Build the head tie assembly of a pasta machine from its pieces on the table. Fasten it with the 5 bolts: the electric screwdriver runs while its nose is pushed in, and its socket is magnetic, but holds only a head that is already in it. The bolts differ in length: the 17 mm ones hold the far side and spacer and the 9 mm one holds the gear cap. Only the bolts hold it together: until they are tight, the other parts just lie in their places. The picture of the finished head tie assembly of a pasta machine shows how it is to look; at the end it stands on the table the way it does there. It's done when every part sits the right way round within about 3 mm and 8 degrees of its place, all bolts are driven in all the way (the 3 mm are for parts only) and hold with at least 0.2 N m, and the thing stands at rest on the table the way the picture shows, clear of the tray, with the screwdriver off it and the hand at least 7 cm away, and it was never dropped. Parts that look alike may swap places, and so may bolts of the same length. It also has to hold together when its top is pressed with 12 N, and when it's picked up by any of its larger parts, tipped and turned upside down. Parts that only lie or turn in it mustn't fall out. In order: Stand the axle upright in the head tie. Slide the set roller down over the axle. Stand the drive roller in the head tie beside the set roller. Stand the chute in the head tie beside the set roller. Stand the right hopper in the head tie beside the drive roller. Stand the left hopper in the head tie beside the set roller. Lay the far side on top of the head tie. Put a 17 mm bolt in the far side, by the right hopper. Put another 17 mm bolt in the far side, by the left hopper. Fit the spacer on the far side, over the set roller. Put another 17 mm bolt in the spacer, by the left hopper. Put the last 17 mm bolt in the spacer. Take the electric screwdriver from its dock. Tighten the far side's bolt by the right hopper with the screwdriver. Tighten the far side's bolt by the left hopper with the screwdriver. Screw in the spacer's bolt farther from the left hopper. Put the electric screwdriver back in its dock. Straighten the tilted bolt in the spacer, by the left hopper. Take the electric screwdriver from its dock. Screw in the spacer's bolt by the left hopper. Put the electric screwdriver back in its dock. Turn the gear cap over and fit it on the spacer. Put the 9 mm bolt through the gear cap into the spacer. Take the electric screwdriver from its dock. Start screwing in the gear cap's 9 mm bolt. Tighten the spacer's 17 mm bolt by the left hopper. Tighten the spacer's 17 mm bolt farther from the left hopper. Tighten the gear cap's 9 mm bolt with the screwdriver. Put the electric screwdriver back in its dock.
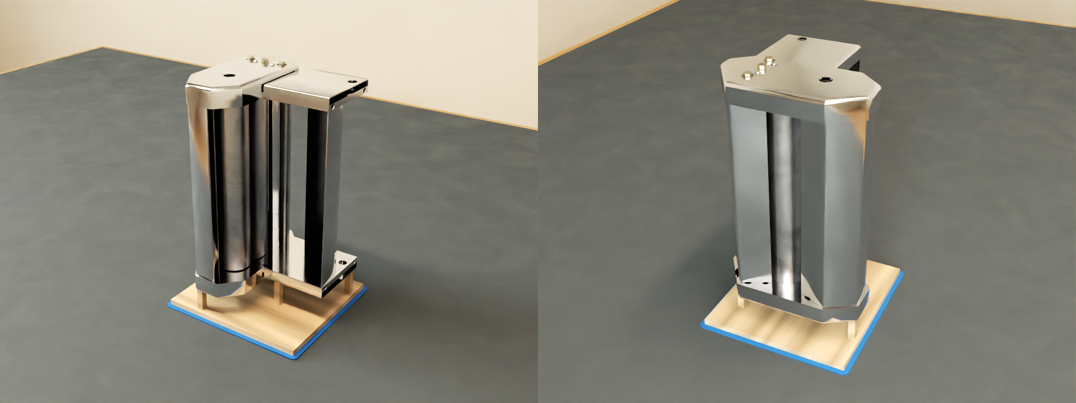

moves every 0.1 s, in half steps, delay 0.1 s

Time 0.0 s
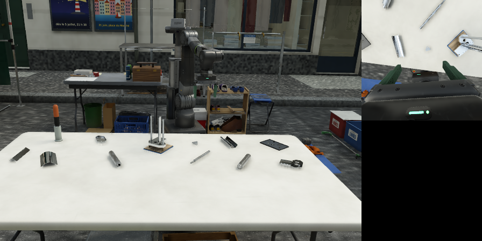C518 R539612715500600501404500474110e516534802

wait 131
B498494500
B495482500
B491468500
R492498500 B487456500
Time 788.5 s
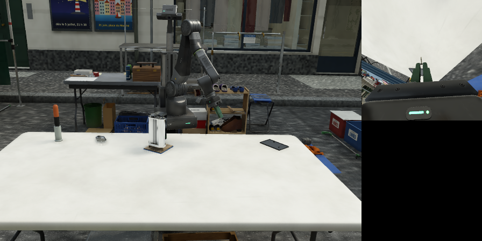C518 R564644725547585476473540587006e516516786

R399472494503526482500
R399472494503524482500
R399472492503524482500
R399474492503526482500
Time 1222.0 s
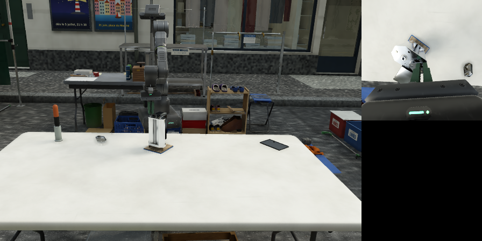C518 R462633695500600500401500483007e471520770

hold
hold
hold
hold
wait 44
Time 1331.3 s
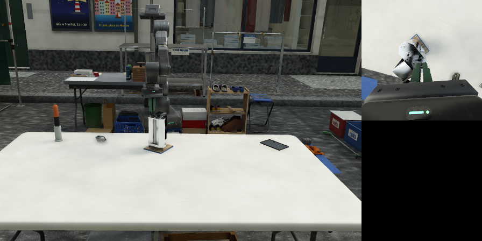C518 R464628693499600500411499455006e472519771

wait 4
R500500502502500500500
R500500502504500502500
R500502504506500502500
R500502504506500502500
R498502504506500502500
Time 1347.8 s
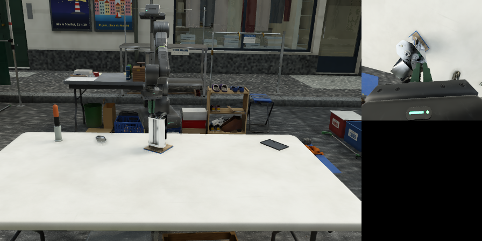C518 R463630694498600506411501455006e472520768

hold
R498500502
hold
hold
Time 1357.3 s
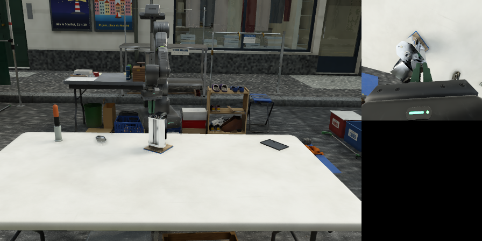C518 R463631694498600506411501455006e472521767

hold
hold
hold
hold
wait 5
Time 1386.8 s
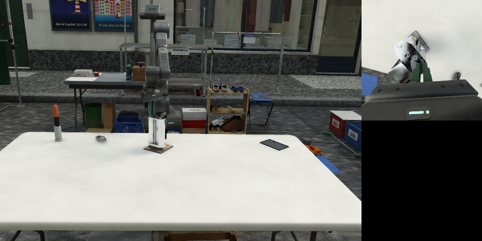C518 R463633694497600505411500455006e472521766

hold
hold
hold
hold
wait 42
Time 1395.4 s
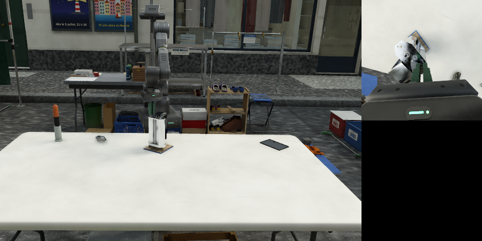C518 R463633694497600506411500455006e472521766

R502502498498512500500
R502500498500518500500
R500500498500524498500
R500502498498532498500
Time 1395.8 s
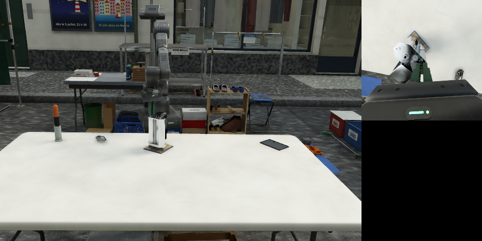C518 R463633694498600507406500466006e472521766

R500502498498536500500
R500502498498536500500
R498500498498538500500
R498500500498538500500
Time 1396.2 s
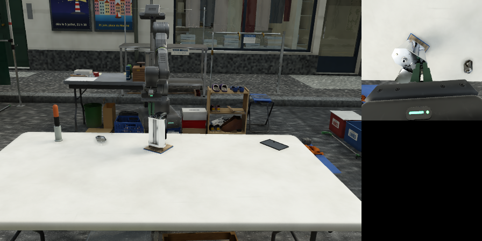C518 R463633694499600507400500493006e472521766

R498502500498538500500
R498502500498538500500
R498500500498538500500
R498500500500536500500
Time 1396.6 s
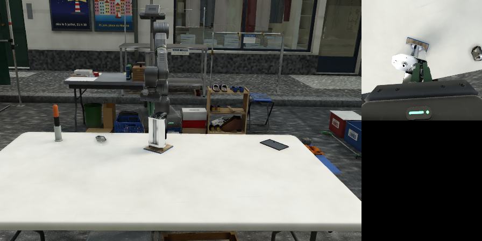C518 R462633694501600506402499517006e471521766

R498502500500536500500
R498502500498538500500
R498502500498538500500
R498500500498536500500
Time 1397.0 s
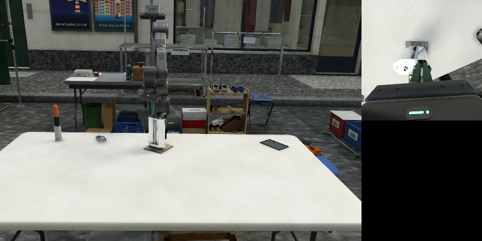C518 R462633694503600506412499547006e471521766

R498500500500536500500
R498502502500538500500
R496502502498538500500
R496500502498538500500
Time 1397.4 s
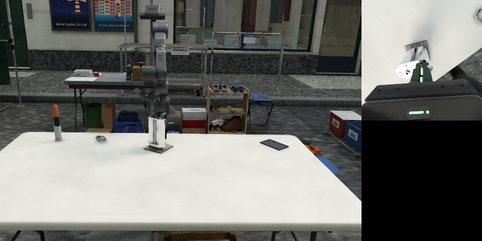C518 R462633694504600505428500570006e470521766

R498500502500536500500
R498502502500536502500
R498500502500538502500
R498500504498538500500
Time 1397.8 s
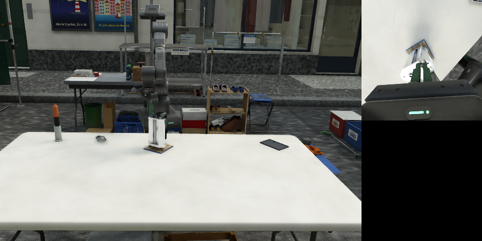C518 R462633694505600504447499585006e470521767

R498500504498536500500
R498502504500536502500
R498502504500536502500
R498500504500536500500
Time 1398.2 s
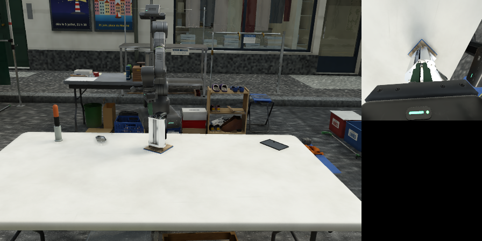C518 R461633695506600502473499596006e470520768

R498500504500536500500
R498502504500536500500
R498502504500536500500
R498502504500538500500
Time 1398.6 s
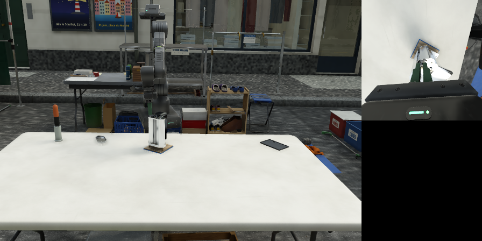C518 R461633695507600501500499600006e470520769

R498500504500538502500
R498500506502536502500
R498502506502536502500
R500502506500536500500
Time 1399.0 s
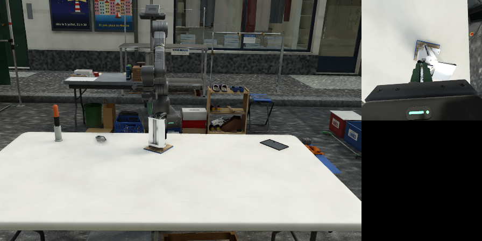C518 R461633695506600499531499595006e470520770

R500500506500536500500
R500500504500536500500
R500500504500536502500
R500502506502536502500
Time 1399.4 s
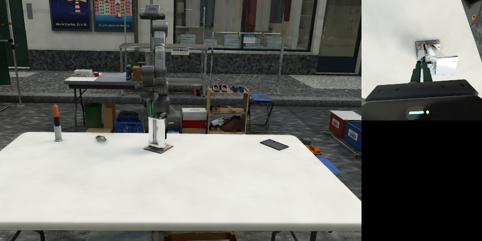C518 R462633696506600497556499583006e470519771

R500502506502536500500
R500500506500538500500
R500500506500538500500
R500502504502536500500
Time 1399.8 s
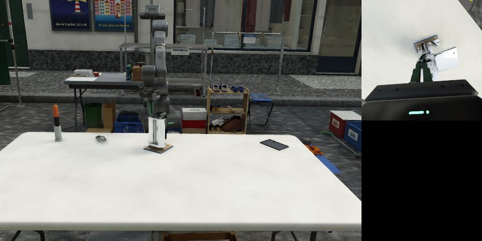C518 R462633696505600496575499566006e470519772

R500502504502534502500
R500502504500524502500
R500500506500512500500
hold
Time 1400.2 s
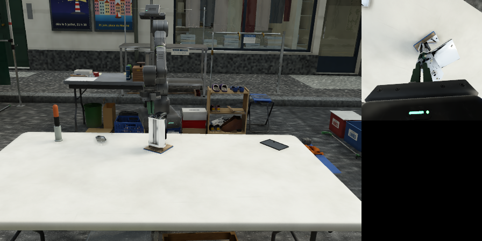C518 R462633696504600495587499549006e470519772

R498502504
hold
hold
hold
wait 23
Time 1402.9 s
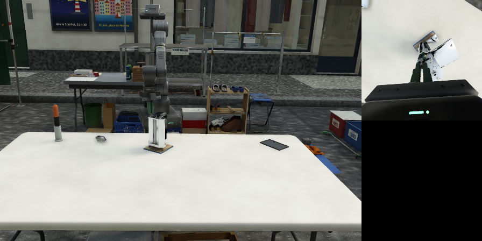C518 R462633696504600495588499548006e470519772

hold
hold
hold
hold
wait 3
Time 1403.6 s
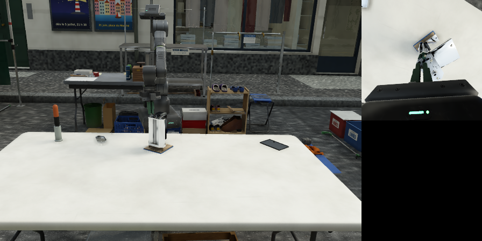C518 R462633696504600495588499548006e470519772

hold
hold
hold
hold
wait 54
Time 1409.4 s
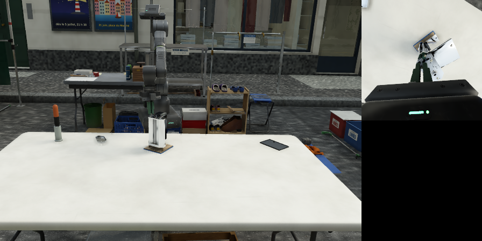C518 R462633696504600495588499548006e470519772

hold
R500500504
hold
hold
R500498502
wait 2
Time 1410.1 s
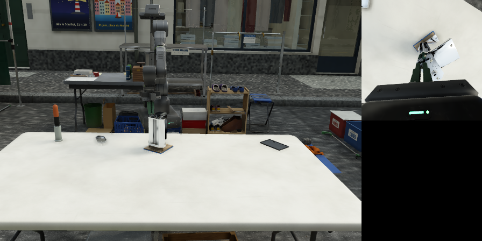C518 R462633696504600496587499548006e470519772

hold
R500498502
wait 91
R500498502
hold
hold
R500498502
hold
hold
R500498502
hold
hold
hold
hold
hold
hold
hold
hold
hold
hold
hold
hold
hold
hold
hold
hold
hold
hold
hold
hold
hold
hold
hold
hold
hold
hold
hold
hold
hold
hold
hold
hold
hold
hold
hold
hold
hold
hold
hold
hold
hold
hold
hold
hold
hold
hold
hold
hold
hold
hold
hold
hold
hold
hold
hold
hold
hold
hold
hold
hold
hold
hold
hold
hold
hold
hold
hold
hold
hold
hold
hold
hold
hold
hold
hold
R500500502
R500502502
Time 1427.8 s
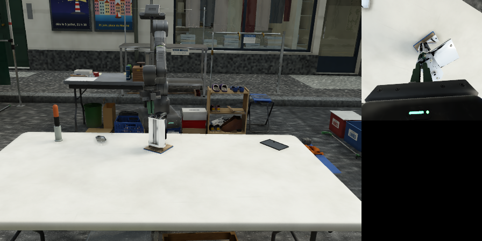C518 R462633696504600496587499549006e470519772

hold
R500502502
hold
hold
hold
R500502504
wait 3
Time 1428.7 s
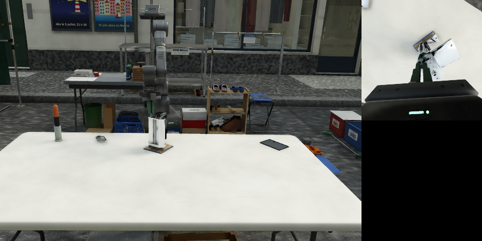C518 R462633696504600495587499549006e470519772

hold
hold
hold
hold
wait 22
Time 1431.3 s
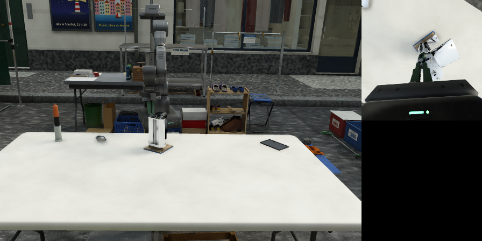C518 R462633696504600495587499549006e470519772

hold
hold
hold
hold
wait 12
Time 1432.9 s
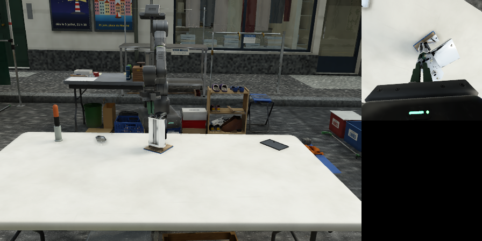C518 R462633696504600495587499549006e470519772

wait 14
R500502502
hold
hold
hold
hold
R500500504
hold
R498502504
hold
R498502502
hold
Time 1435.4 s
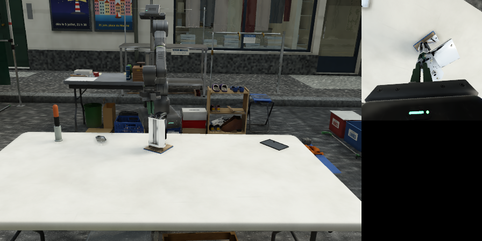C518 R462633696504600495587499549006e470519772

R498500500
R500502500
hold
R502500502
hold
R500502504
hold
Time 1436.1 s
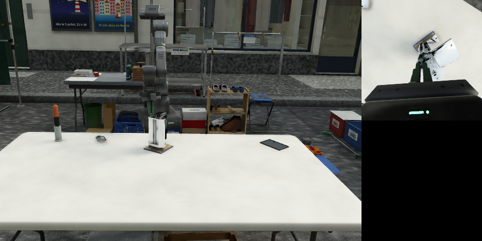C518 R462633696504600496587499549006e470519772

R498502504
hold
R496500502
hold
R498502502
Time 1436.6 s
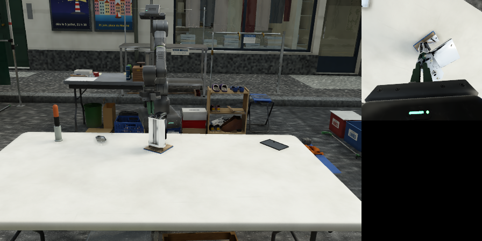C518 R462633696504600495587499549006e470519772

hold
hold
hold
hold
R498500504
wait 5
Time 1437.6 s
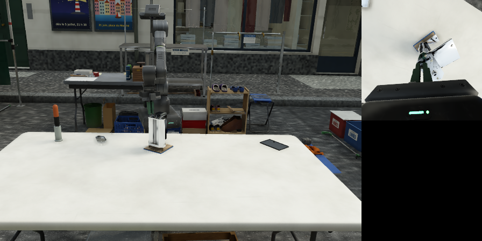C518 R462633696504600495587499549006e470519772

hold
hold
hold
hold
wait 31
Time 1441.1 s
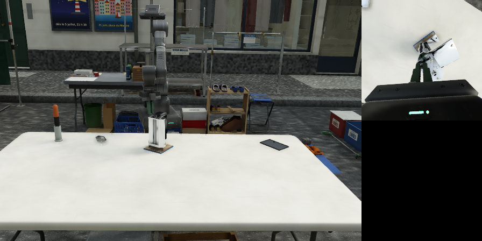C518 R462633696504600495587499549006e470519772

hold
hold
hold
hold
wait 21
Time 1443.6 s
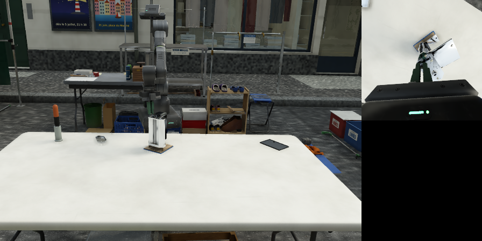C518 R462633696504600495587499549006e470519772

hold
hold
hold
hold
hold
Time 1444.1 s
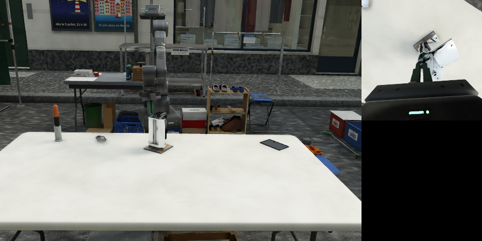C518 R462633696504600495587499549006e470519772

hold
hold
hold
hold
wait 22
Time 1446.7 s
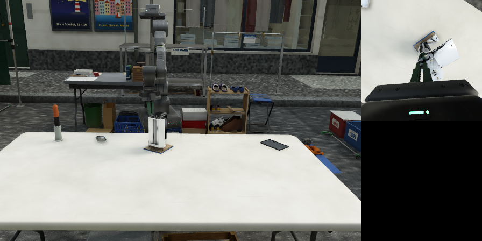C518 R462633696504600495587499549006e470519772

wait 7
R498500502
R498500502502500502503
hold
R500500502500500500500
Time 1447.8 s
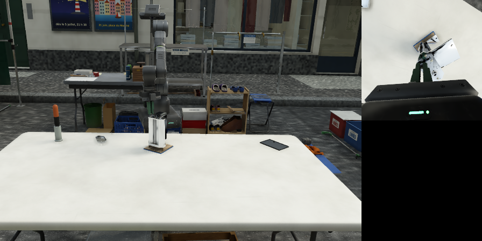C518 R462633696504600496587499549006e470519772

hold
hold
hold
hold
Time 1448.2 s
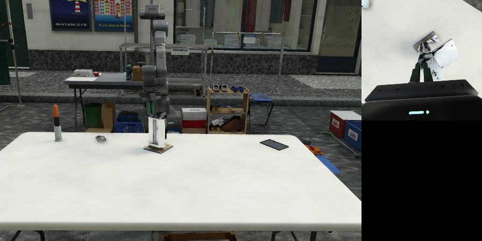C518 R462633696504600496587499549008e470519772

hold
R500500500500500500503
hold
R500498502
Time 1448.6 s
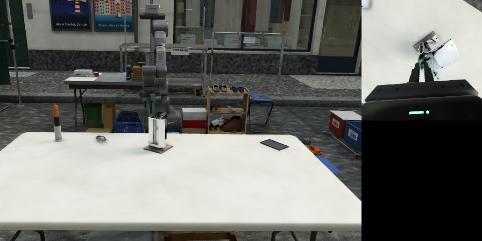C518 R462633696504600496587499549011e470519771

R500496502
R500494502
R500490502
R500488502500500500534
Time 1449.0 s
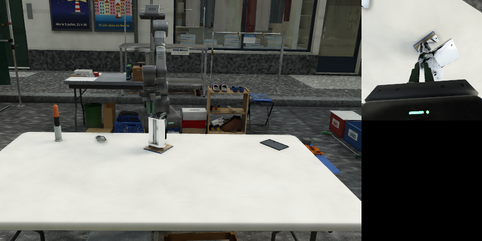C518 R462632696504600496587499549011e470519772

R500486502
R500484502
R500480502
R500480502
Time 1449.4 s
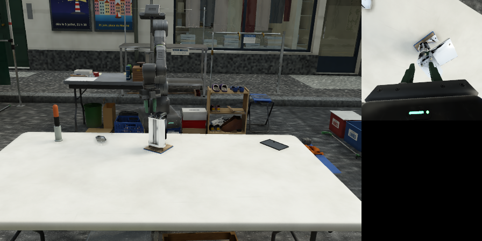C518 R462629696504600496587499549045e470518774

R500484502
R500490502
hold
hold
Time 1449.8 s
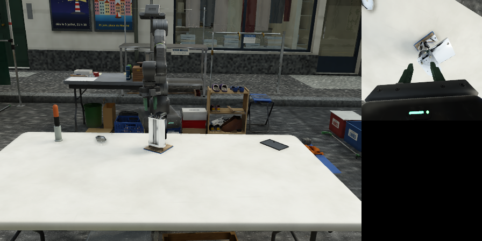C518 R462627696504600496587499549045e470518775

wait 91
R498490502500500500505
R494474502500502500500
R478462505
R459460511500504502500
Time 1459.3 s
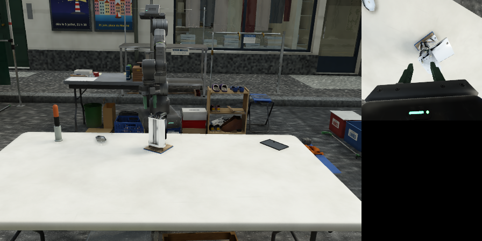C518 R460622696504600496588499548045e469517778

R437466514
R419470515500504500500
R409474516500506500500
R405480518502506502500
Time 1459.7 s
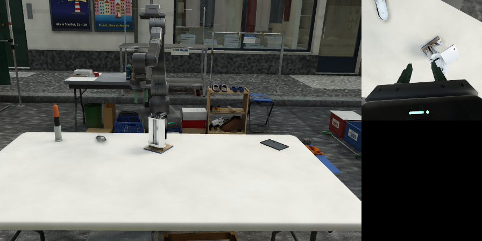C518 R446616699504600496589499545050e466516781

R401484518502504502500
R399488519502504502500
R399490521500504502500
R399492521500504502500
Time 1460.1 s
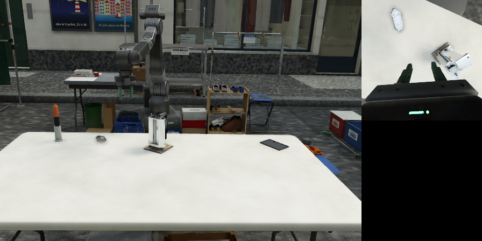C518 R421613703503600497591499542050e458516780

R401494520500504502500
R401496518502504502500
R401494518502504502500
R401496518500504502500
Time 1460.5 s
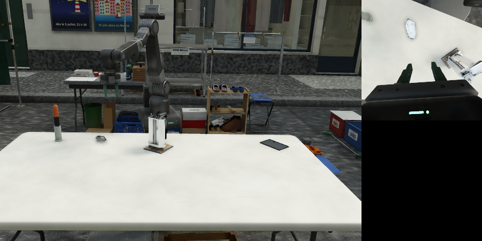C518 R402612706503600498592499539050e452518778

R399496519500504502500
R399498519502504502500
R401500518502504502500
R403502518500504502500
